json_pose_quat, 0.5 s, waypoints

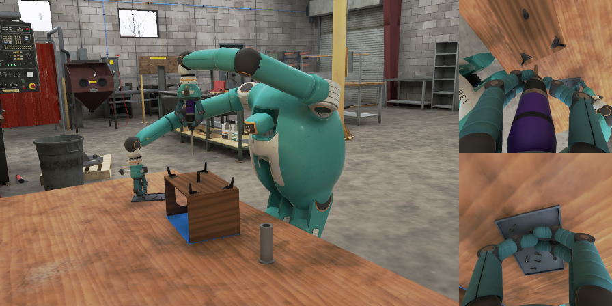R 522 -387 771, -7 3 -100, -60 -80 1, 0, tips 0 -5 128, 12 5 130, -12 5 129. L 405 -87 1116, 2 7 -100, 82 -57 -2, 18, tips 0 20 144, 12 -10 145, -12 -20 146. Base. Camera 1099 1338 1319, -51 -84 -20, -85 52 -3
{"right": {"position": [0.522, -0.387, 0.771], "rotation": [0.005, -0.949, 0.314, 0.039], "gripper": 0.000, "thumb": [0.000, -0.005, 0.128], "index": [0.012, 0.005, 0.130], "middle": [-0.012, 0.005, 0.129]}, "left": {"position": [0.405, -0.087, 1.116], "rotation": [0.027, -0.886, -0.462, -0.027], "gripper": 0.018, "thumb": [0.000, 0.020, 0.144], "index": [0.012, -0.010, 0.145], "middle": [-0.012, -0.020, 0.146]}, "base": [0.000, 0.000, 0.000]}

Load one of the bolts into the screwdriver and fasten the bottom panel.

{"right": {"position": [0.521, -0.386, 0.781], "rotation": [0.003, -0.948, 0.315, 0.042], "thumb": [0.000, -0.006, 0.128], "index": [0.012, 0.004, 0.129], "middle": [-0.012, 0.004, 0.129]}, "left": {"position": [0.405, -0.087, 1.117], "gripper": 0.003, "thumb": [0.000, -0.010, 0.129], "index": [0.012, 0.002, 0.140], "middle": [-0.012, 0.011, 0.130]}}
